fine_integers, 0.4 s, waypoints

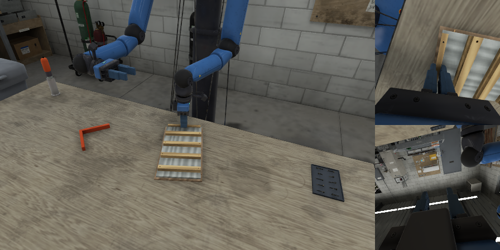R 569 -51 301, 0 100 0, -100 0 1, 42. L 429 111 34, 0 1 -100, 93 37 0, 10. Base. Camera 1240 503 665, -74 -34 -58, -42 91 1
56866,-5117,30130,-12114,12154,12143,4209,42872,11087,3366,-17638,-25906,-52,992,0,0,0

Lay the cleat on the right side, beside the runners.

56849,-5123,30121,-12117,12136,12145,4209,42921,11049,2569,-17652,-25937,-59,7,-2,4,1
